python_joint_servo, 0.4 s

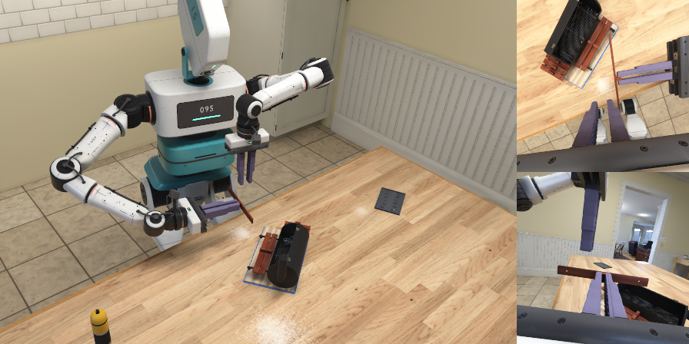R joints 67 53 -92 99 -1 44 -114, 432 -14 167, -2 100 -3, 100 2 0, 7. L joints 124 20 -105 103 -59 81 77, 386 40 224, 0 0 -100, 0 -100 0, 19. Torso joints 290. Base. Camera 1522 -521 1094, -74 39 -55, 44 90 6
right.servo_j([1.174, 0.918, -1.614, 1.725, -0.013, 0.765, -1.995])
right.gripper.move(0.007)
left.servo_j([2.161, 0.345, -1.828, 1.798, -1.035, 1.421, 1.340])
left.gripper.move(0.019)
torso.move(0.290)
base.move(0.000, 0.000, 0.000)

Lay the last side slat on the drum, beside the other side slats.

right.servo_j([1.462, 0.903, -1.814, 1.795, -0.240, 0.632, -1.678])
right.gripper.move(0.000)
left.servo_j([2.233, 0.612, -1.849, 1.925, -1.025, 1.514, 1.221])
